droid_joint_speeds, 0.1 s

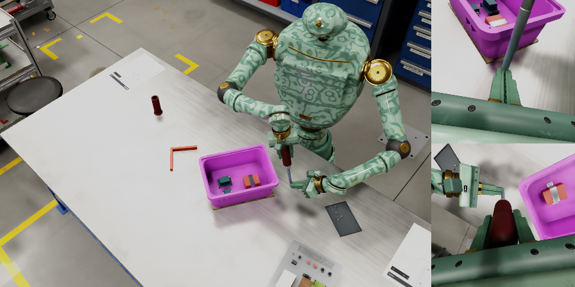R joints 87 12 -71 90 121 -116 -92, 477 23 262, 0 20 -98, 44 -88 -18, 35. L joints 46 37 -57 87 120 -64 127, 479 73 84, 0 -82 -57, -100 0 0, 1. Torso joints 323. Base. Camera 1448 301 1521, -55 -34 -76, -47 88 -6

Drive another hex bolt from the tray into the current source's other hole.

[0.00, 0.00, 0.00, 0.00, 0.00, 0.00, 0.00, 0.80, 0.00, -0.01, 0.00, -0.02, 0.02, -0.01, -0.02, 1.00, 0.000, 0.000, 0.000, 0.00]
